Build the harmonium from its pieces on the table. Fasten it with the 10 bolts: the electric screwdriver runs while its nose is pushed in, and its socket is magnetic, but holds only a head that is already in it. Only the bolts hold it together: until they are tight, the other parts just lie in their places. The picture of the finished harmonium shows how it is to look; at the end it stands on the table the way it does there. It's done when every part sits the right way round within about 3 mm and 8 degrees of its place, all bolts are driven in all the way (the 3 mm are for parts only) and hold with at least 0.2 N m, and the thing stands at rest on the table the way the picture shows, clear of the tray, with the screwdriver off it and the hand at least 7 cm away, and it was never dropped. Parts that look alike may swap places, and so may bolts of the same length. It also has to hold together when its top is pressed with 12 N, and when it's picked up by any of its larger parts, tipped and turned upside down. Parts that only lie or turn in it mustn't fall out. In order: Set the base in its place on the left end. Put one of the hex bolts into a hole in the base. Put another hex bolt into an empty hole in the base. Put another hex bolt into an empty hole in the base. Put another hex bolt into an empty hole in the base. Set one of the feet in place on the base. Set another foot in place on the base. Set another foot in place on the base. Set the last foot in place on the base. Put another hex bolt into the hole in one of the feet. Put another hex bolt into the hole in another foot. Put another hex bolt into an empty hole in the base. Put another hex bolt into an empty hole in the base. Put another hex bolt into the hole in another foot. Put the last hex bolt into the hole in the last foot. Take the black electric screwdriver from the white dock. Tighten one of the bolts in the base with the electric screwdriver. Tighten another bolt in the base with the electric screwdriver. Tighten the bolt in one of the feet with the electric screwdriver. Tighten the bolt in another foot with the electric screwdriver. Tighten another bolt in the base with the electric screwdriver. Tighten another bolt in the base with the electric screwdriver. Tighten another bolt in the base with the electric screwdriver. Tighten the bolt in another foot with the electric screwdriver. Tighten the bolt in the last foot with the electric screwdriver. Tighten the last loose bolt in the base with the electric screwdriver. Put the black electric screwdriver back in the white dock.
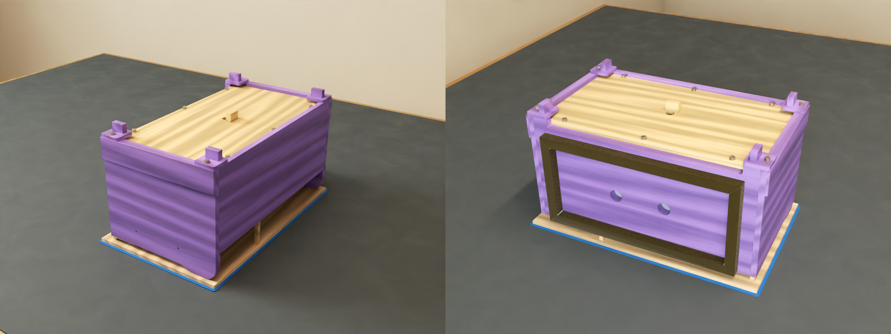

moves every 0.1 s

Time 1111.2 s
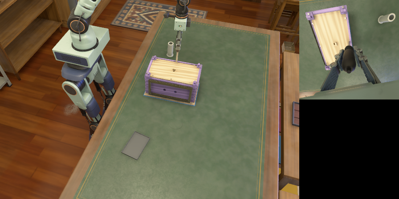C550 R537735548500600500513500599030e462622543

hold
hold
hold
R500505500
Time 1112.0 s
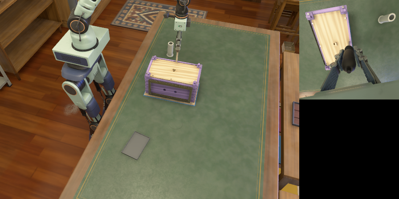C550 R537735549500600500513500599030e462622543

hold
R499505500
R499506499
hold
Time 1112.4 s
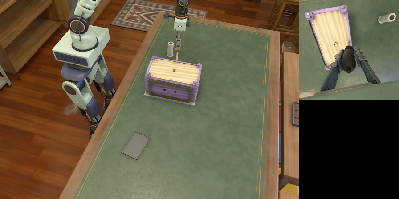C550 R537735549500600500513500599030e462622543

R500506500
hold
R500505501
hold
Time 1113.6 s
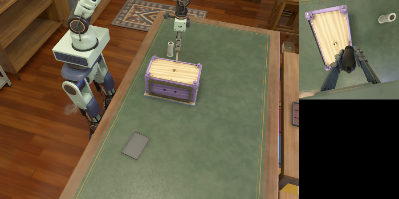C550 R537736549500600500513500599030e462622543

hold
hold
R499505500
hold
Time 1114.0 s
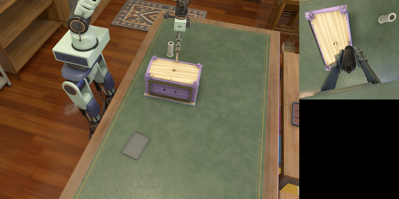C550 R537736549500600500513500599030e462622543

hold
hold
hold
hold
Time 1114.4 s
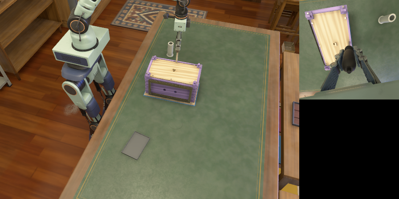C550 R537736549500600500512500599030e462622543

hold
hold
hold
hold
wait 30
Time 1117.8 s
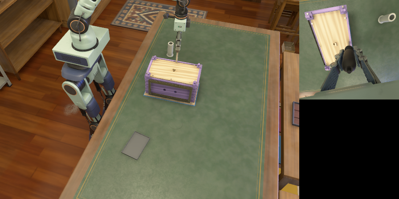C550 R537736549500600500513500599030e462622543

hold
hold
hold
hold
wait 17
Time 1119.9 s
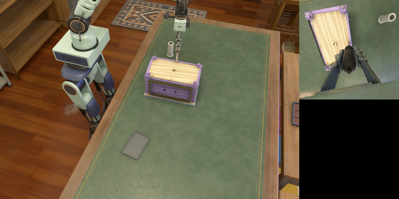C550 R537736549500600500513500599030e462622543

R499503499
R500501499
R501497499
R503492499
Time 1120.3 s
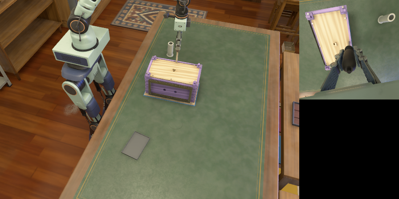C550 R537735548500600500513500599030e462622543

R510487497
R519483495
R528488493500501500500
R535492491
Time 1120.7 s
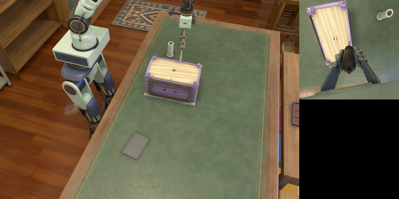C550 R545729546499600500514500599030e466625542

R538496490500501499500
R537498491500501499500
R530501493500501499500
R523503494
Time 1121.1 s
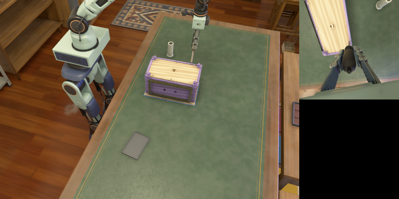C550 R559728543499600500515500599030e477636541

R514503495
R506503497
R502502499
hold
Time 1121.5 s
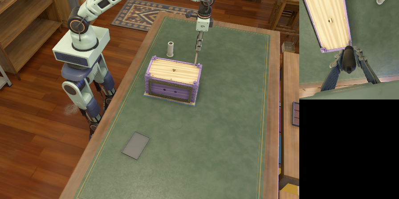C550 R564730541500600500516500599030e480640540

hold
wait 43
R499501500
R498502500
R497504500501500500500
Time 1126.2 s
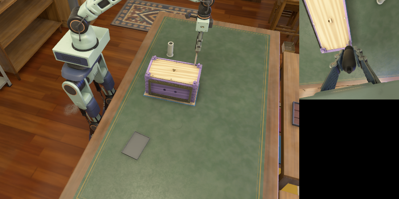C550 R564731541500600500515500599030e480640541

R497504500
R498504500
R499502501
R499501501
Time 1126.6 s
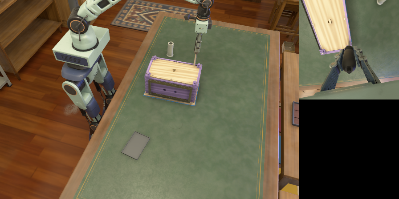C550 R563733541500600501516499599030e479639540

R499501501
R499501501
R499501500
R500500500
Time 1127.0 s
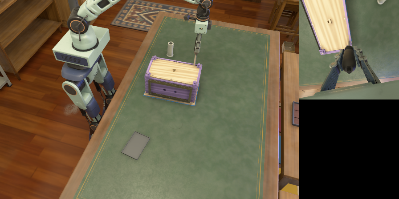C550 R563734542500600500515500599030e479639540

R500501500
hold
R499502500
R499503500
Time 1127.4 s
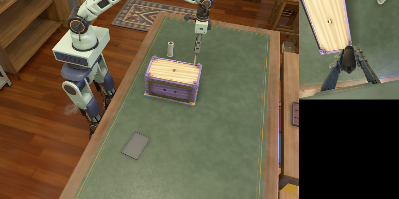C550 R563734541500600501515499599030e479639540

R499505500
R499506500
R499506500
R499506500
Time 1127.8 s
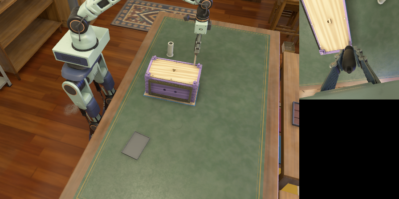C550 R563734541501600501515499599030e479639540

hold
R500506500
hold
hold
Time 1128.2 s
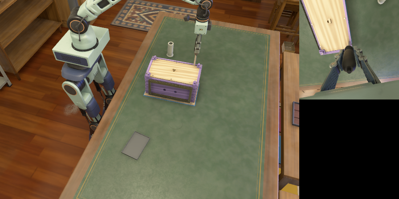C550 R563735541500600501516499599030e480640540

hold
hold
hold
hold
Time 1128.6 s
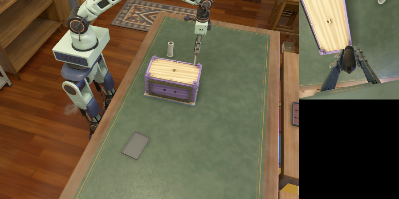C550 R563735541500600501515499599030e480640540

hold
R500506501
hold
hold
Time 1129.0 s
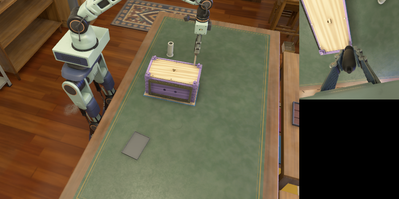C550 R563735541500600500515500599030e480640540

hold
hold
hold
hold
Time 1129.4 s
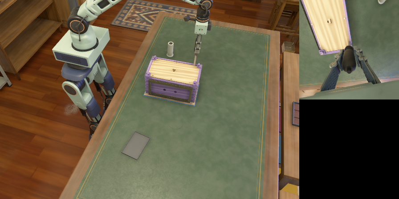C550 R563735541500600500515500599030e480640540

hold
hold
R499505501
hold
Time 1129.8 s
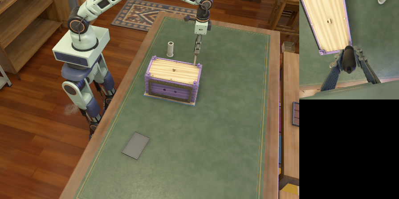C550 R563735541500600500515500599030e480640540

hold
R500506500
hold
hold
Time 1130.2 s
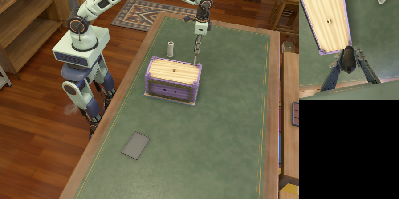C550 R563735541500600500515500599030e480640540

hold
hold
hold
hold
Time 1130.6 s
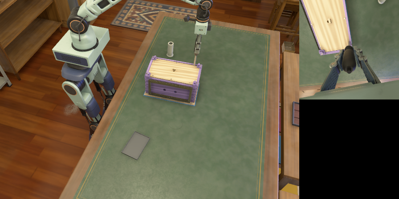C550 R563735541500600500515499599030e480640540

hold
hold
R500506501
hold
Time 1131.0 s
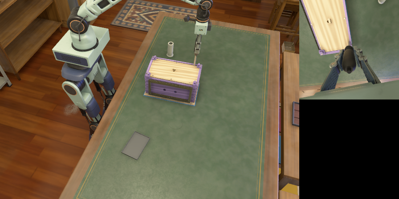C550 R563736541500600501515499599030e480640540

hold
R499505500
hold
hold
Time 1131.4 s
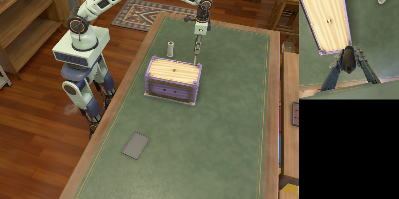C550 R563736541500600501515499599030e480640540

R500506500
hold
hold
hold
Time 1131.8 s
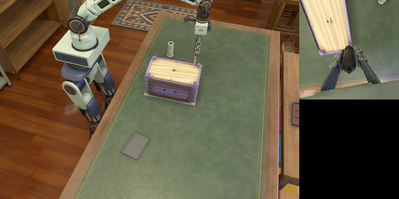C550 R563736541500600501515499599030e480640540

hold
hold
hold
hold
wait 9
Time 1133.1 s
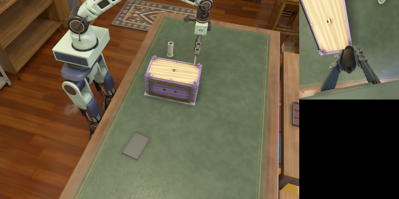C550 R563736541500600501515499599030e480640540

R500503500
R500500500
R500495500
R500490500
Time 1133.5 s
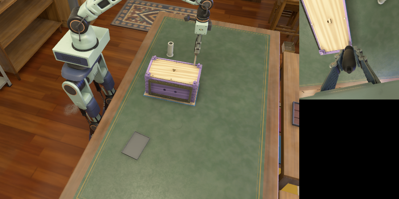C550 R563735541500600501515499599030e480640540

R504483499
R509479497500501500500
R516484495
R520489494
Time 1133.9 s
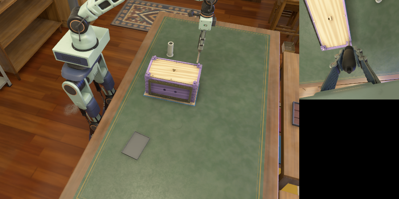C550 R568727540499600501516499599030e482642540

R519496495
R514502496
R508504497
R503503498
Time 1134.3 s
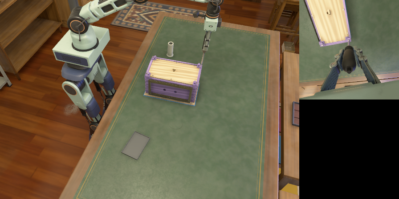C550 R574728538499600501516499599030e487651539

R501501499500501499500
R500500500
hold
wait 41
R499500500
